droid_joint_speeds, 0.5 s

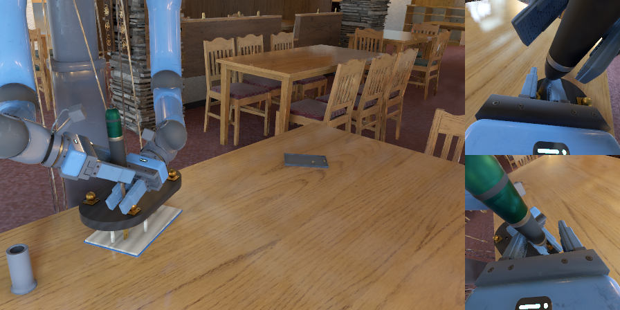R joints 13 14 88 65 -102 103, 529 -116 214, 8 89 -44, 99 -14 -10, 62. L joints -26 6 82 55 -40 119, 532 -131 135, 45 -80 -39, -87 -50 4, 23. Torso joints 724. Base. Camera 1291 -404 573, -74 55 -38, 58 81 3

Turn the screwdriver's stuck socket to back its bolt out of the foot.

[0.02, -0.03, 0.00, 0.03, 0.02, -0.07, 0.34, 0.09, 0.09, -0.12, 0.21, -0.27, -0.29, 0.75, 0.000, 0.000, 0.000, 0.000]
